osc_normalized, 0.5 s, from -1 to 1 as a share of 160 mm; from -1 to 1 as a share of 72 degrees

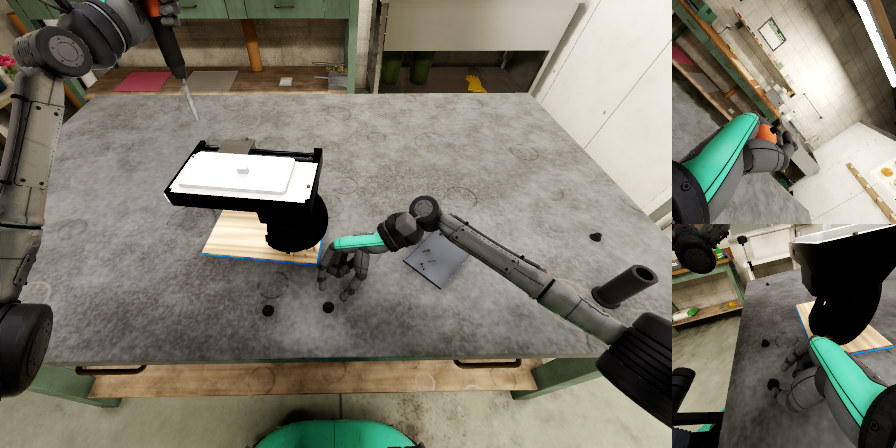R 388 -2 35, -63 36 -69, 49 87 0, 16, tips 15 25 124, 15 69 125, 7 43 74, -9 40 66, -21 39 59. L 688 207 440, 50 -86 7, -86 -50 -8, 0, tips 36 -64 103, 20 -36 70, 5 -35 69, -9 -32 64, -22 -32 59. Base. Camera 137 -1 530, 64 -1 -77, -1 -100 0

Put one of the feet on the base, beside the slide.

[-0.102, 0.055, -0.109, -0.001, -0.006, 0.001, 0.66, 0.000, 0.000, 0.000, 0.000, 0.000, 0.000, 0.000, 0.000, 0.000, 0.000, 0.000, 0.000, 0.000, 0.000, 0.000, 0.000, 0.000, 0.000, 0.000, 0.000, 0.000, 1.00, 0.000, 0.000, 0.000, 0.000, 0.000, 0.000, 0.000, 0.000, 0.000, 0.000, 0.000, 0.000, 0.000, 0.000, 0.000, 0.000, 0.000, 0.000]
